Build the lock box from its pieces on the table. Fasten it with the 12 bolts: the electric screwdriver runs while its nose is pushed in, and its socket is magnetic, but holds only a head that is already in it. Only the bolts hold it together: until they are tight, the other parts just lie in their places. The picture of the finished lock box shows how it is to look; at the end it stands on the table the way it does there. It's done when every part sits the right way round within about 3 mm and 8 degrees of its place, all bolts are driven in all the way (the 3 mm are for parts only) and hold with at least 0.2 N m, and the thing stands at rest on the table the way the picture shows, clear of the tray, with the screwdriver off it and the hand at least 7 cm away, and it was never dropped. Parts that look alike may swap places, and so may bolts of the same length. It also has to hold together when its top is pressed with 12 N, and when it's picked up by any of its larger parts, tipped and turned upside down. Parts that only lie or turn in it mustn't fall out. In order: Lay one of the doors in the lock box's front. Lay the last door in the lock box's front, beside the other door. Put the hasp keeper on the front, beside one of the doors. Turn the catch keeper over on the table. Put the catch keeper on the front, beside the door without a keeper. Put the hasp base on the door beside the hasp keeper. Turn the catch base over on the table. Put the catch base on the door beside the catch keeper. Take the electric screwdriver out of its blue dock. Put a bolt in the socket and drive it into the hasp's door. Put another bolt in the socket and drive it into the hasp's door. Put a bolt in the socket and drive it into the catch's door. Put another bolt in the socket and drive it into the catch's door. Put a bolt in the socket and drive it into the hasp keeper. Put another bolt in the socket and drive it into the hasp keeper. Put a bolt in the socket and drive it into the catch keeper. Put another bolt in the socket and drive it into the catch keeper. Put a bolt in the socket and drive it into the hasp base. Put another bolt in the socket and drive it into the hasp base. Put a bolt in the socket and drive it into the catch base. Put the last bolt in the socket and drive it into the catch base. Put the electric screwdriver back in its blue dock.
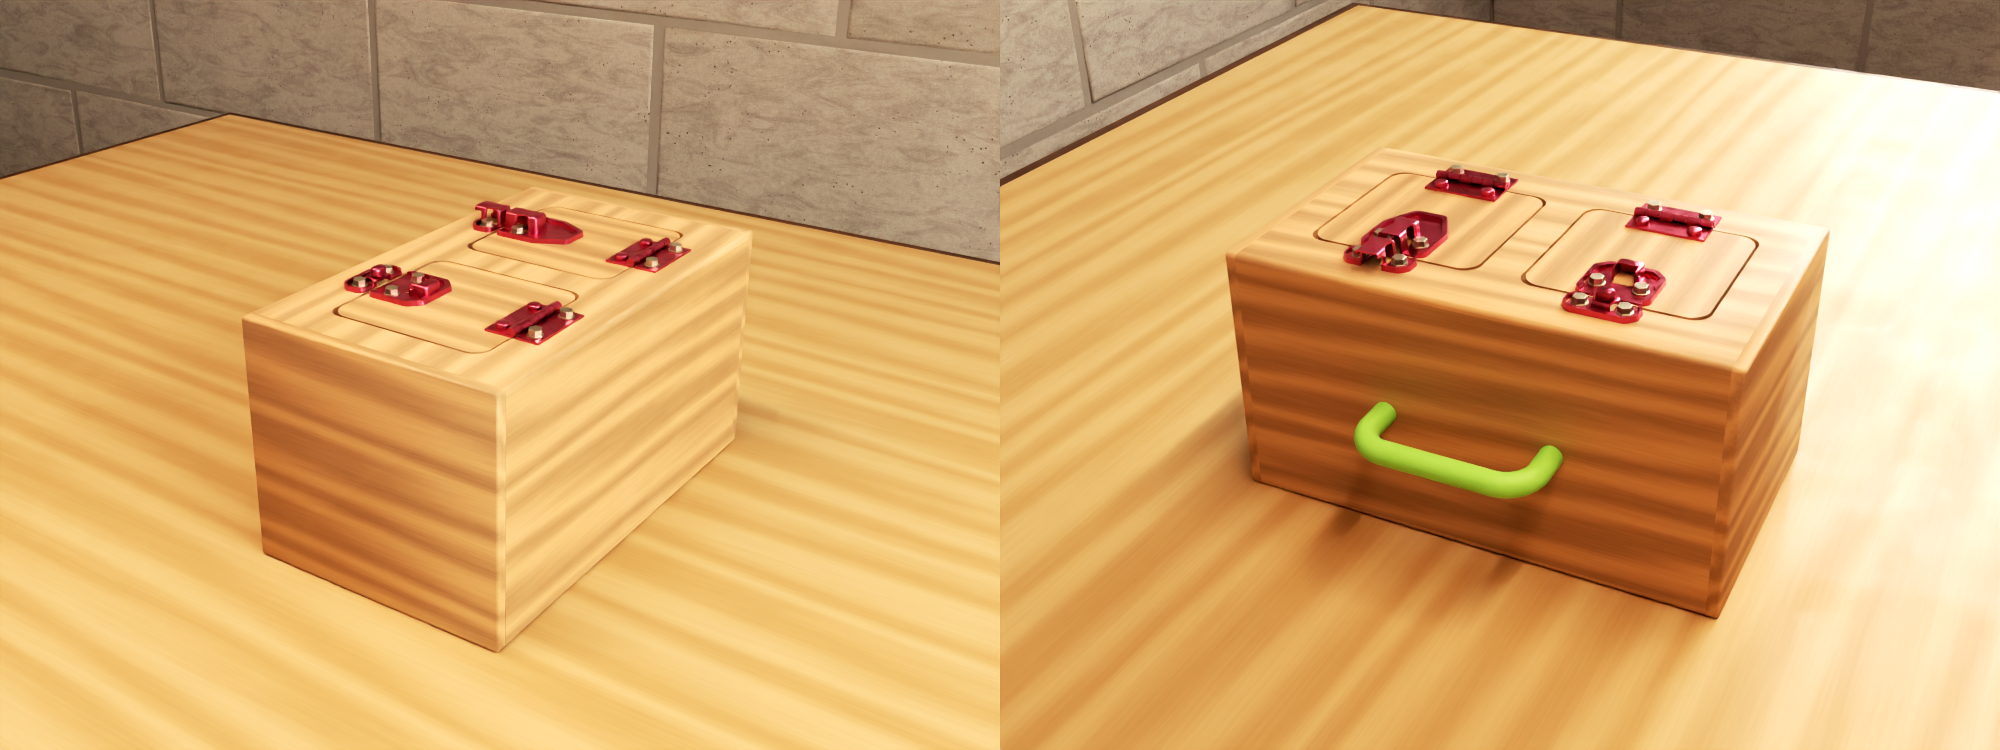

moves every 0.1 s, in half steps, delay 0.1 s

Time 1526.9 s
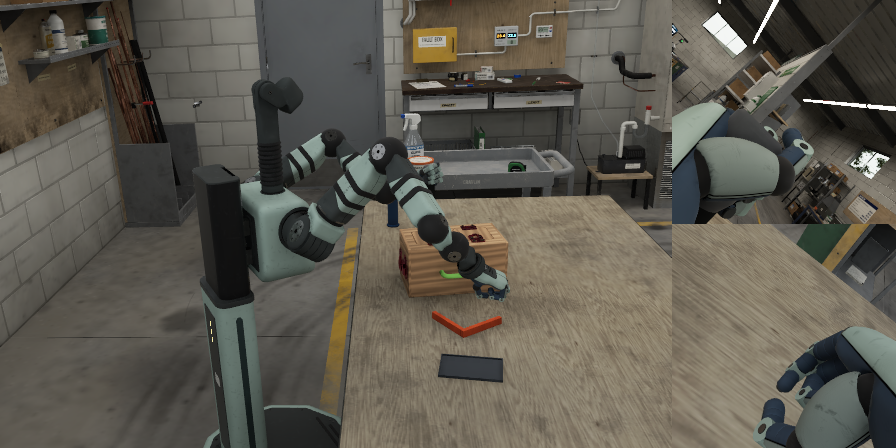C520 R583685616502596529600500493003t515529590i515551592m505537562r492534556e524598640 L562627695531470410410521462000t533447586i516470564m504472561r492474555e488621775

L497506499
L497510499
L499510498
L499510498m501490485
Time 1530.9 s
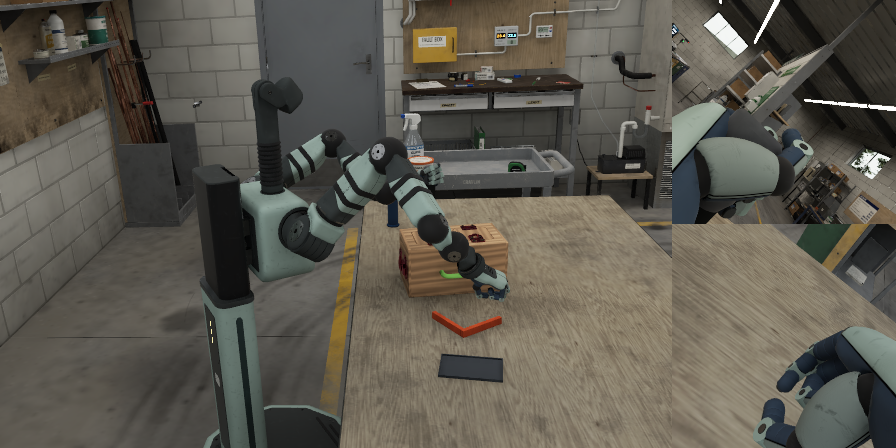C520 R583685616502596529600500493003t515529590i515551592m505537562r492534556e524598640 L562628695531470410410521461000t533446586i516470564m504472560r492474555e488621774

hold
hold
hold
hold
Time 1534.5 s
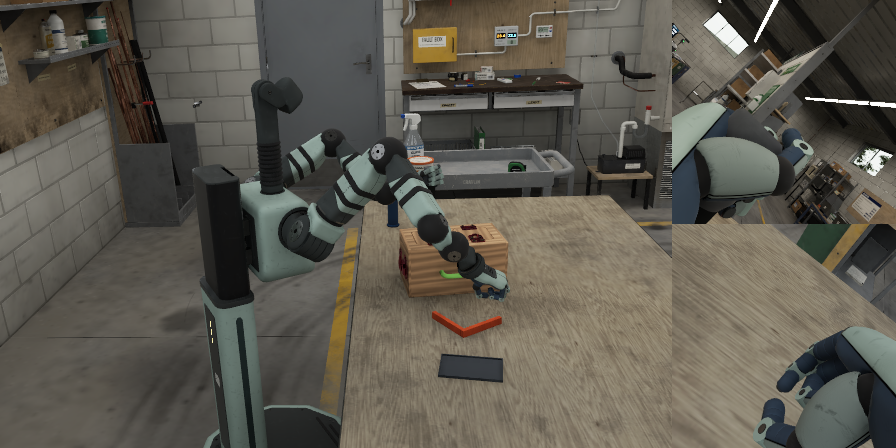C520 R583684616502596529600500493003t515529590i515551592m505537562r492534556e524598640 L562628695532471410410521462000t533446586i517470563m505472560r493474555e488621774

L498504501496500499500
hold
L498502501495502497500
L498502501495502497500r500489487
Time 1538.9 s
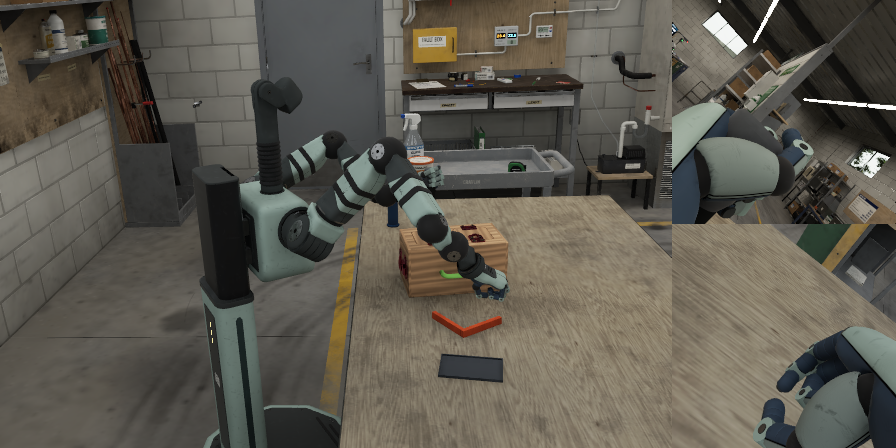C520 R583684616502596529600500493003t515529590i515551592m505537562r492534556e524598640 L562629694531470410410521462000t533446586i517470564m505472560r492474554e489622773

hold
L500498500500500500500
L500498500
hold
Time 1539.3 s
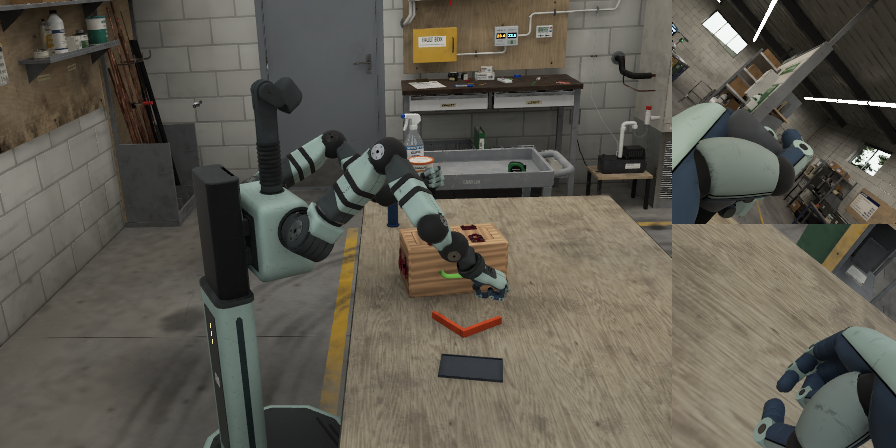C520 R583685616502596529600500493003t515529590i515551592m505537562r492534556e524599640 L562629694531472409410522462000t532446586i517470564m505472560r492473555e488621774

hold
hold
L498502501497500499500
Lt496490494
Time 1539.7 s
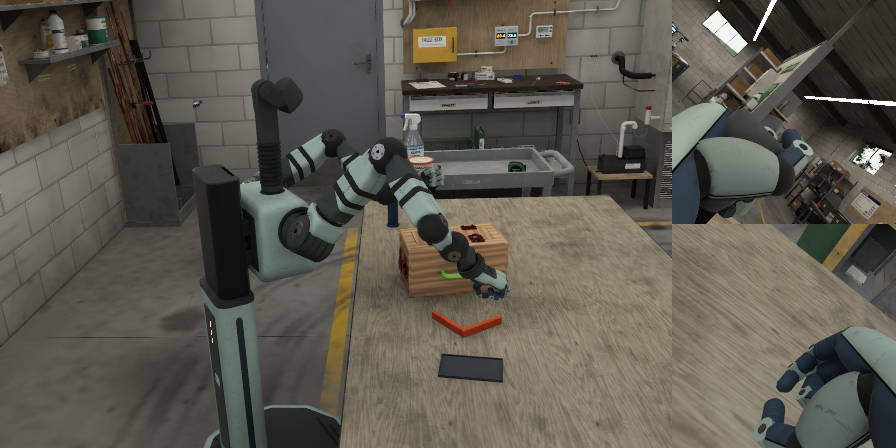C520 R583684616502596529600500493003t515529590i515551592m505537562r492534556e524598640 L562629694531472409410521462000t532446586i517470564m505472560r492473555e488621774

L498502501
hold
L499500503i500493479r500490487
L497498505495500497500
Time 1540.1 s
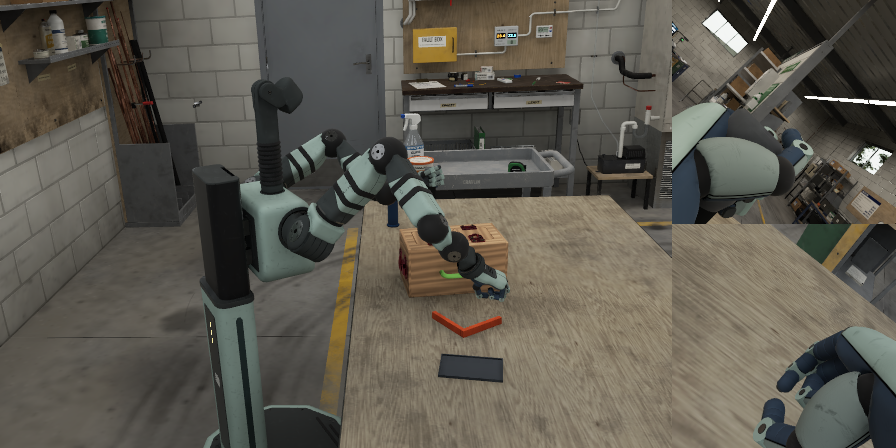C520 R583685616502596529600500493003t515529590i515551592m505537562r492534556e524598640 L562629694531472409410521462000t533446586i517470564m505472560r492473555e488621774

L497496505
L497496503
L496494501
L496494501497500497500
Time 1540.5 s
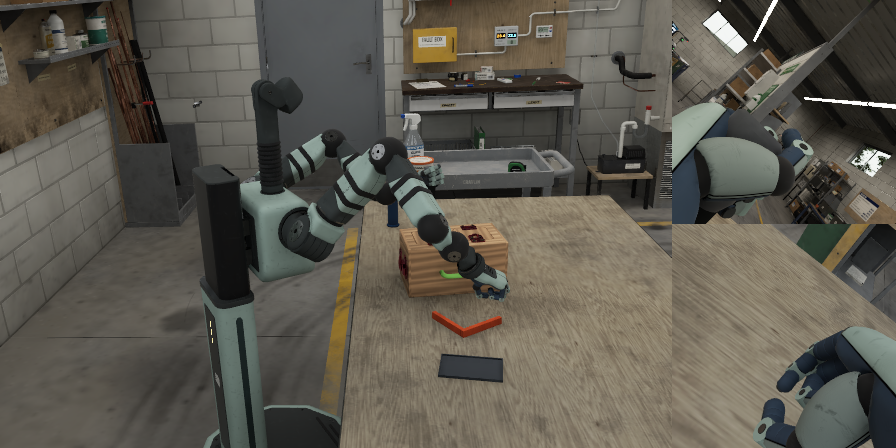C520 R583685616502596529600500493003t515529590i515551592m505537562r492534556e524598640 L562628695531470410410521462000t533446586i516470564m505472560r492473555e488621774

hold
hold
L498494501
hold
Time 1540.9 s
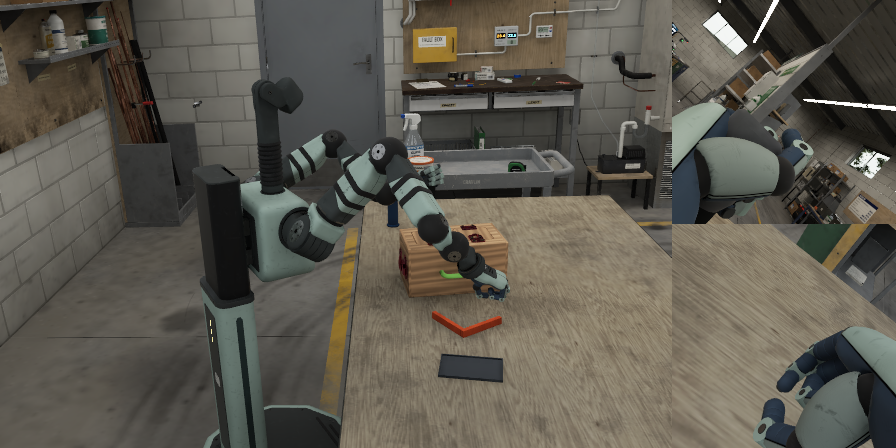C520 R583685616502596529600500493003t515529590i515551592m505537562r492534556e524598640 L562628695531470410410521462000t533446586i516470564m505472560r492473555e489621774

hold
L496494499
hold
Lr501490487
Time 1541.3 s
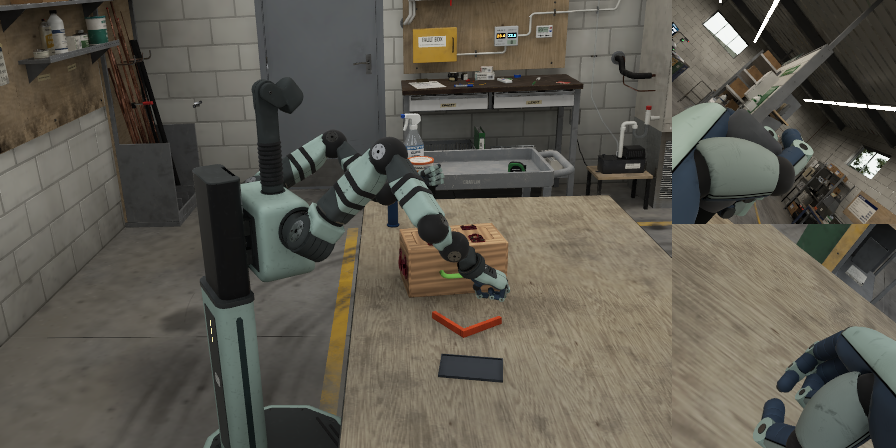C520 R583685616502596529600500493003t515529590i515551592m505537562r492534556e524598640 L562628695531469410410521462000t533446586i516470564m505472560r492474555e489621774

hold
hold
hold
hold
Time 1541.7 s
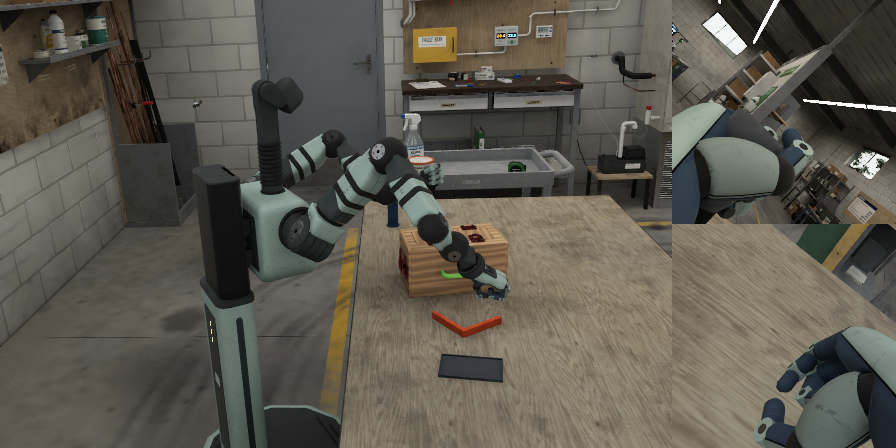C520 R583685616502596529600500493003t515529590i515551592m505537562r492534556e524598640 L562628695531469410410521462000t533446586i516470564m505472560r492474555e489621774

hold
hold
hold
Li501494479
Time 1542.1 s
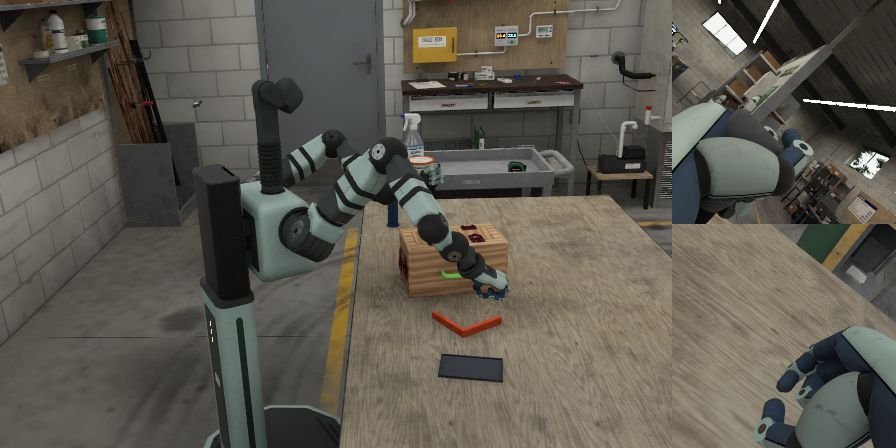C520 R583685616502596529600500493003t515529590i515551592m505537562r492534556e524598640 L562628695531469410410521462000t533446586i516470564m505472560r492474555e489621774

hold
hold
hold
hold
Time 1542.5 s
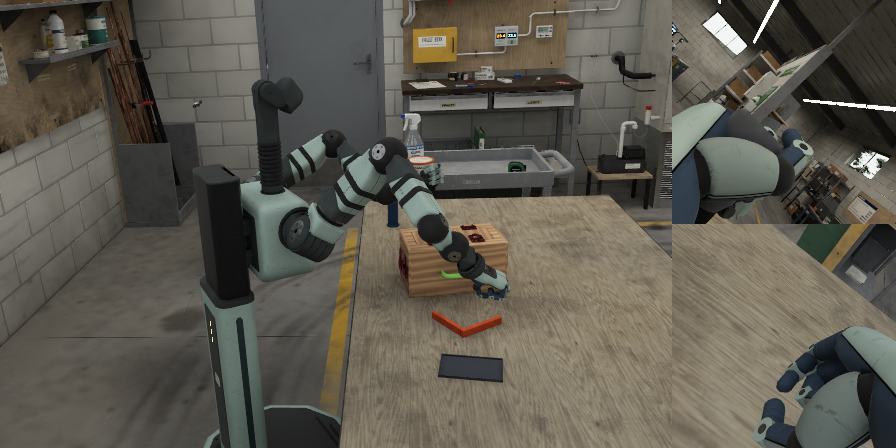C520 R583685616502596529600500493003t515529590i515551592m505537562r492534556e524598640 L562628695531469410410521462000t533446586i517470564m505472560r492474555e489621774

Lm500490485
hold
hold
hold
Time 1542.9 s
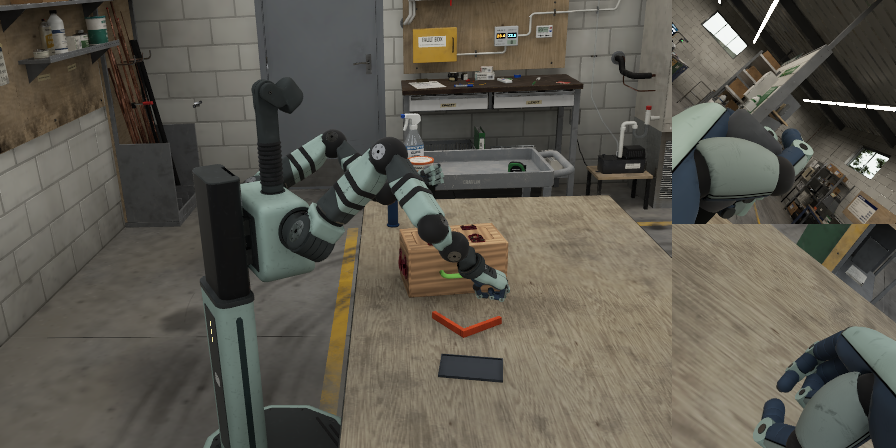C520 R583685616502596529600500493003t515529590i515551592m505537562r492534556e524598640 L562628695531469410410521462000t533446586i517470564m504472560r492474555e489621774

hold
L498498501
hold
L498500501
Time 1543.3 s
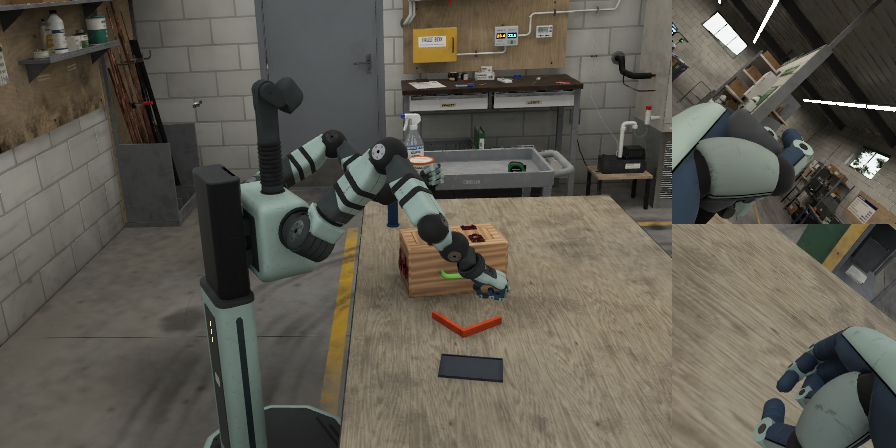C520 R583685616502596529600500493003t515529590i515551592m505537562r492534556e524598640 L562628695531469410410521462000t533446586i517470564m504472560r492474555e489621774

L498502501
L498504501r501489487
L499508498
L501510497
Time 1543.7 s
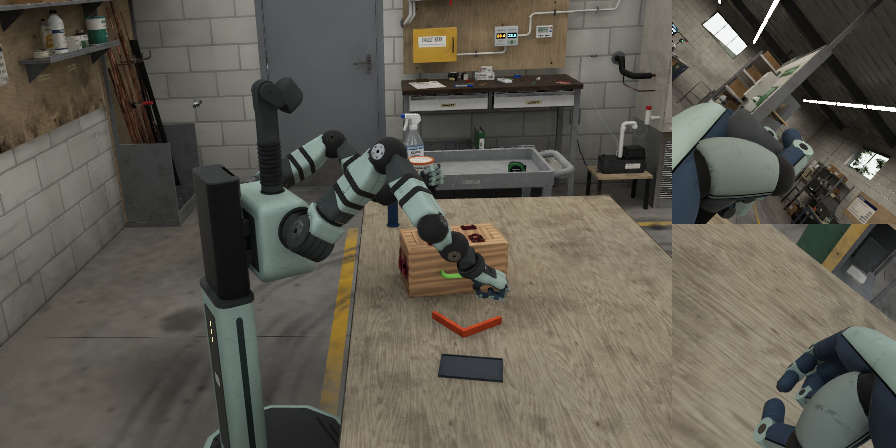C520 R583684616502596529600500493003t515529590i515551592m505537562r492534556e524598640 L562628695531469410410521462000t533446586i517470564m504472560r492474555e489622774

L501510497t496490494m501490485
L500510500
L500510500
L500510500497500499500
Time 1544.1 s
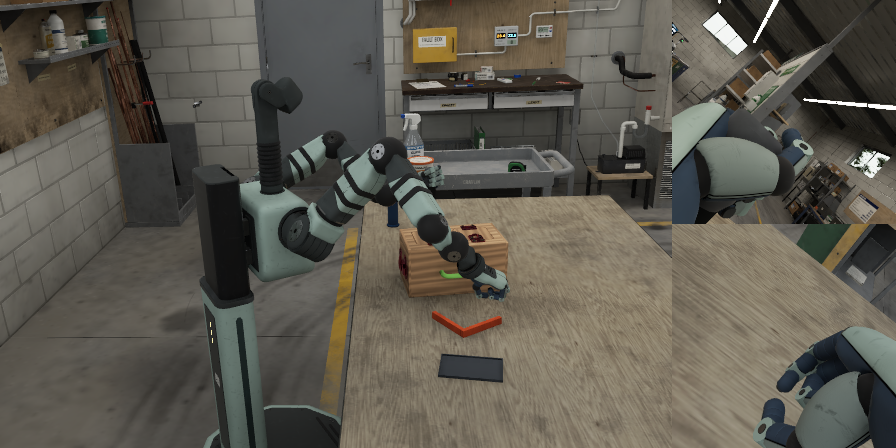C520 R583685616502596529600500493003t515529590i515551592m505537562r492534556e524598640 L563629695531470410410521462000t533446586i517470564m505472560r492474555e489622774

hold
L500510500i500493479
hold
hold
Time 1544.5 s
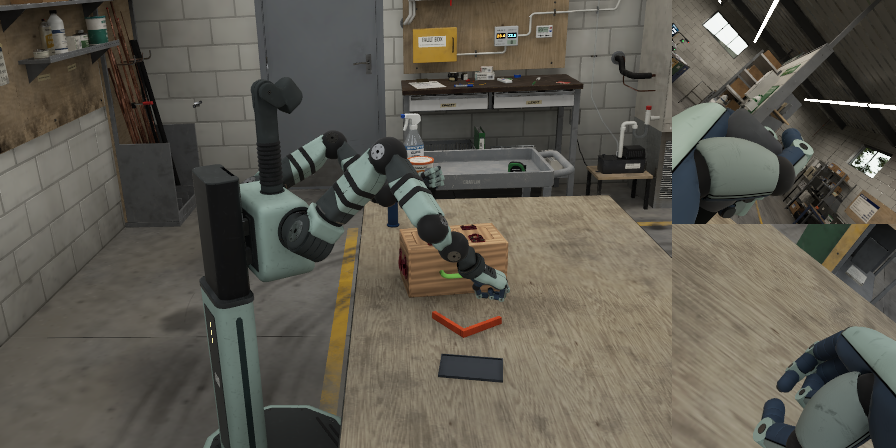C520 R583685616502596529600500493003t515529590i515551592m505537562r492534556e524598640 L563629695531470410410521462000t533446586i517470564m505472560r492474555e489622774

L501510497
hold
L500508500
hold
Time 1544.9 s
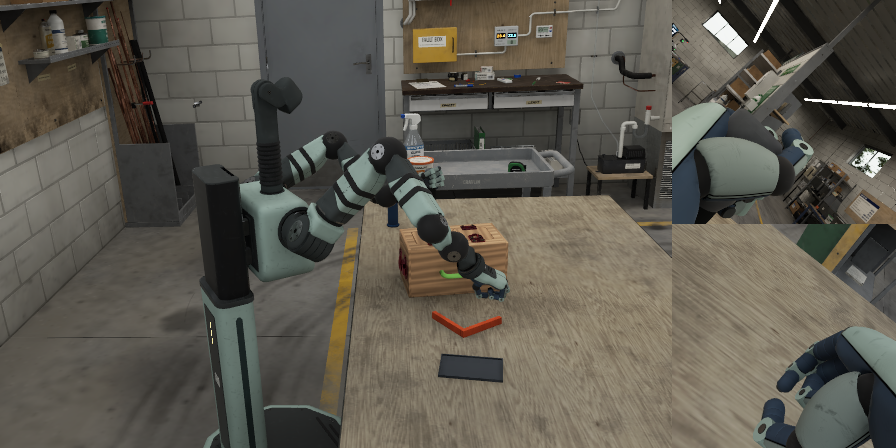C520 R583685616502596529600500493003t515529590i515551592m505537562r492534556e524598640 L563630694531470410410521462000t533446586i516470564m505472560r492474555e489622773

hold
hold
L500510500
hold
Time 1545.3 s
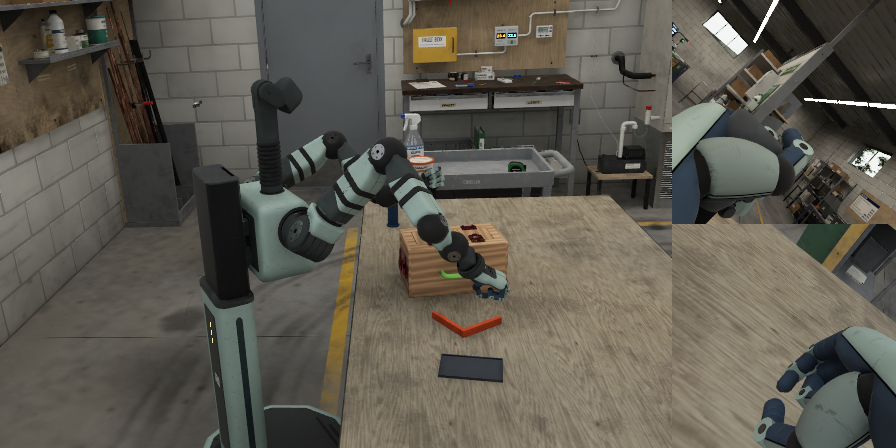C520 R583685616502596529600500493003t515529590i515551592m505537562r492534556e524598640 L563630694531470410410521462000t533446586i516470564m505472560r492474555e489622773

Lm500490485
L501510502
hold
hold
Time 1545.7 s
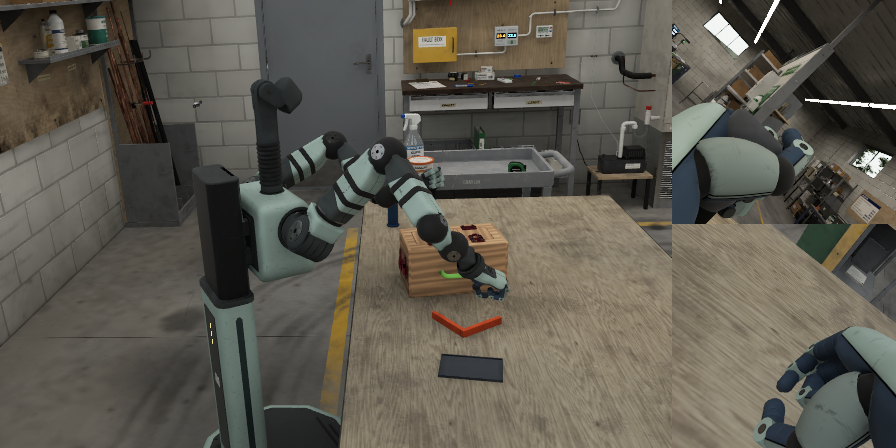C520 R583684616502596529600500493003t515529590i515551592m505537562r492534556e524598640 L563630694532470410410521461000t533446586i516470564m505472560r492474555e489622773

hold
hold
L500512500
hold
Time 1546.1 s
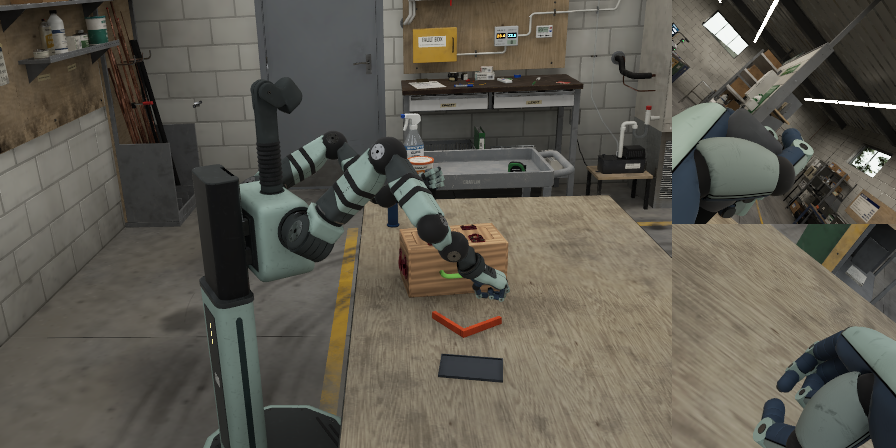C520 R583684616502596529600500493003t515529590i515551592m505537562r492534556e524598640 L563630694531470410410521462000t533446586i516470564m505472560r492474555e489622773

L498498501500500500500
hold
L501502502
L499504503497500497500
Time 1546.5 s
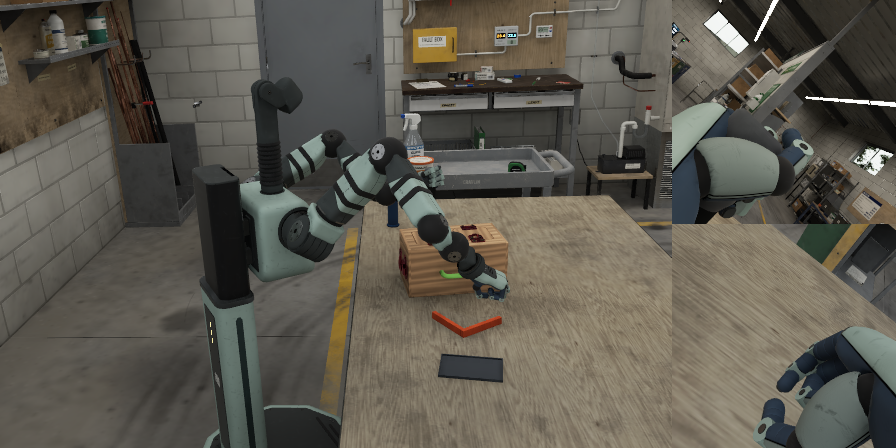C520 R583685616502596529600500493003t515529590i515551592m505537562r492534556e524598640 L563629694532471410410521462000t533446586i516470564m505472560r492473555e489621774

L498504501
L498504501
hold
hold
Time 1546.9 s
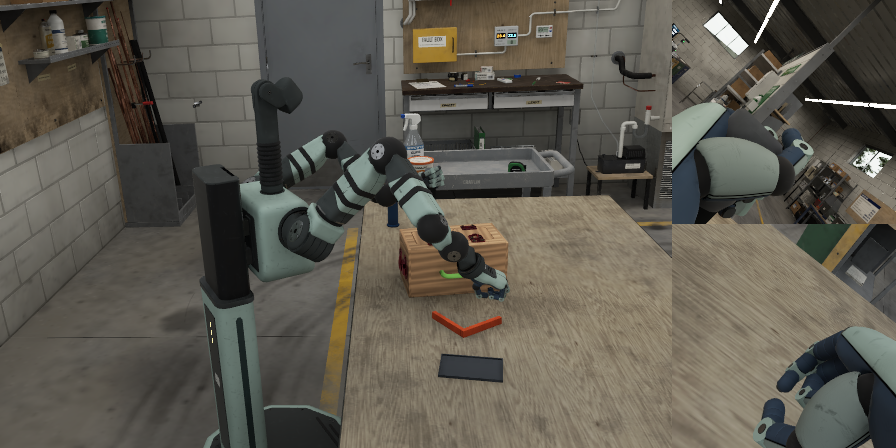C520 R583684616502596529600500493003t515529590i515551592m505537562r492534556e524598640 L563629694532470410410521461000t533446586i516470564m505472560r492473555e489622774

Lr500490487
hold
hold
hold
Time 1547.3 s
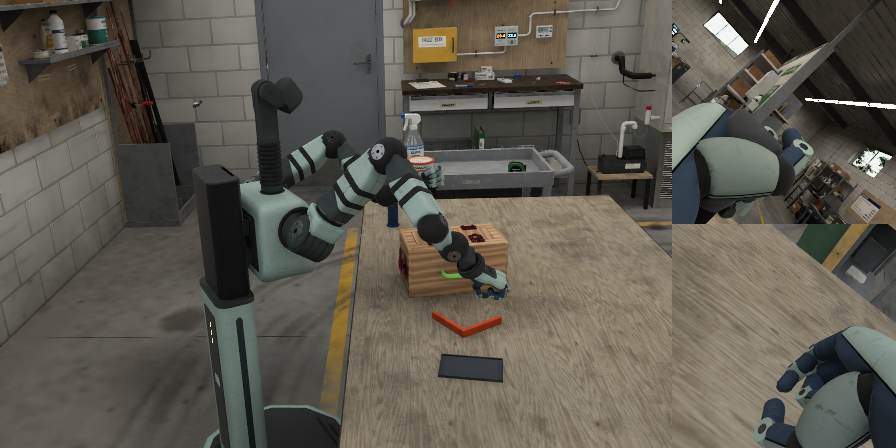C520 R583685616502596529600500493003t515529590i515551592m505537562r492534556e524598640 L563629694532471410410521461000t533446586i516470564m504472560r492473555e489622774

hold
hold
Li501494479
hold
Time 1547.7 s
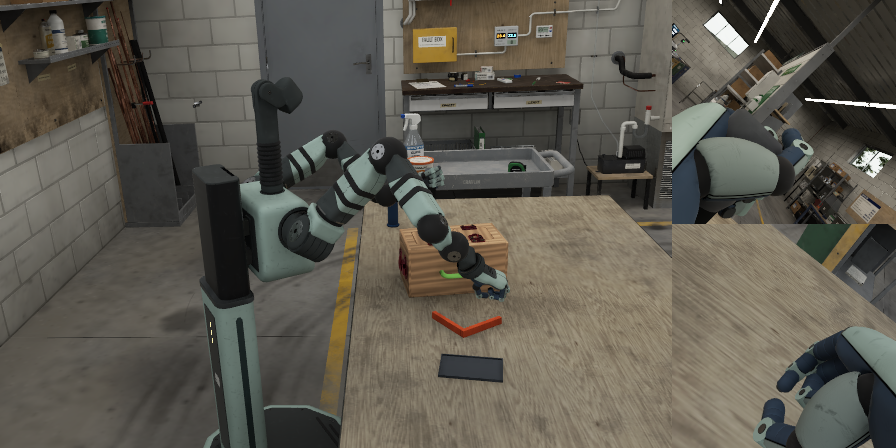C520 R583685616502596529600500493003t515529590i515551592m505537562r492534556e524598640 L563629694532470410410521461000t533446586i516470564m504472560r492473555e489622774

hold
hold
hold
hold
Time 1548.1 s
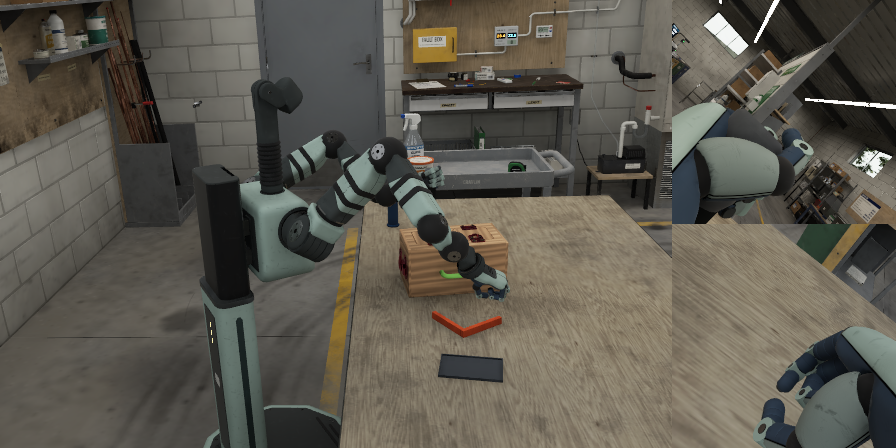C520 R583685616502596529600500493003t515529590i515551592m505537562r492534556e524598640 L563629694532471410410521461000t533446586i517470564m504472560r492473555e489622774

hold
hold
hold
hold
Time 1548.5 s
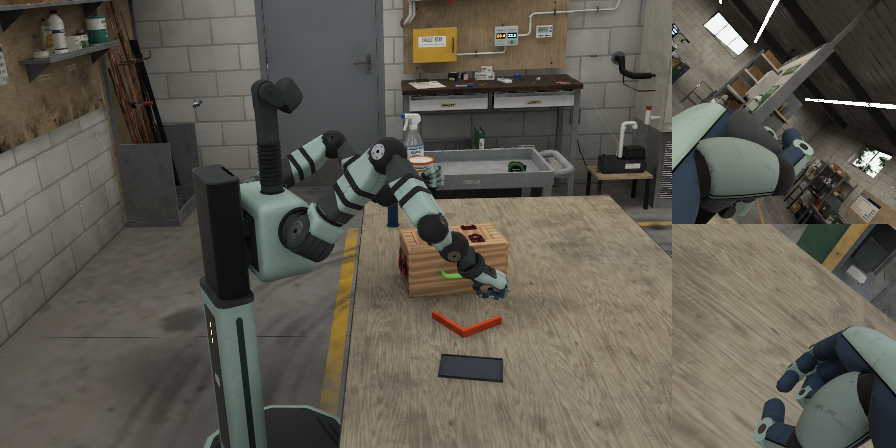C520 R583685616502596529600500493003t515529590i515551592m505537562r492534556e524598640 L563629694532470410410521461000t533446586i517470564m504472560r492473555e489622774

hold
hold
Lm501490485
hold
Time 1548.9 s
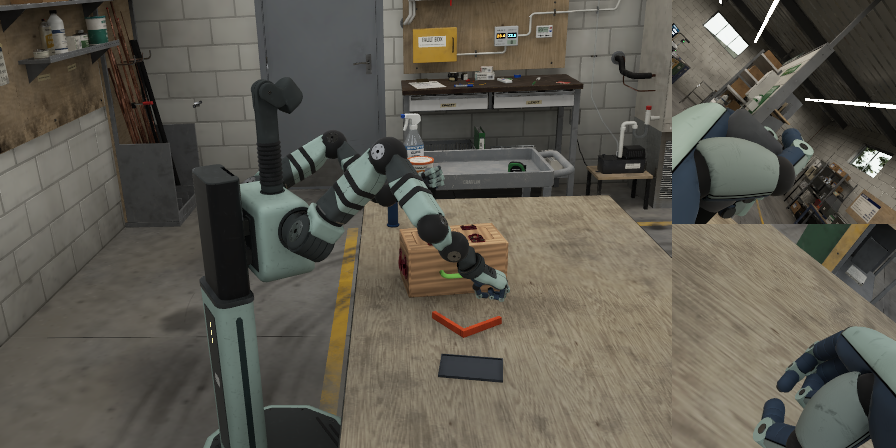C520 R583685616502596529600500493003t515529590i515551592m505537562r492534556e524598640 L563629694532470410410521461000t533446586i517470564m504472560r492473555e489622774

hold
hold
Li500493479
hold
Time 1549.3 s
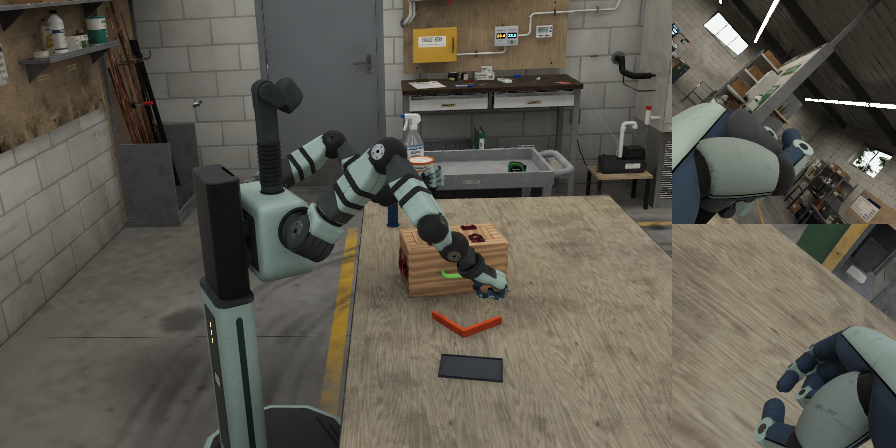C520 R583685616502596529600500493003t515529590i515551592m505537562r492534556e524598640 L563629694532471410410521461000t533446586i517470564m505472560r492473555e489622774

hold
hold
hold
hold
